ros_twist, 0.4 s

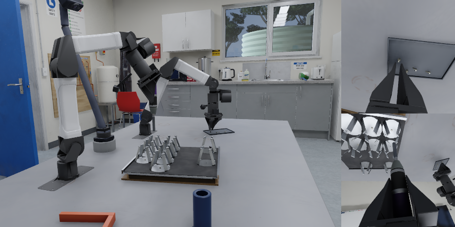R 249 -21 233, 48 26 -84, -47 89 0, 33. L 407 411 28, 3 -7 -100, 87 49 -1, 10. Camera 672 -941 344, -34 93 -16, 94 34 -3

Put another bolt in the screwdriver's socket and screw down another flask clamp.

right_twist: {linear: {x: 0.000, y: 0.000, z: 0.000}, angular: {x: 0.00, y: 0.00, z: 0.00}}
right_gripper: {position: 0.023}
left_twist: {linear: {x: 0.008, y: 0.000, z: -0.006}, angular: {x: 0.02, y: -0.02, z: -0.08}}
left_gripper: {position: 0.010}
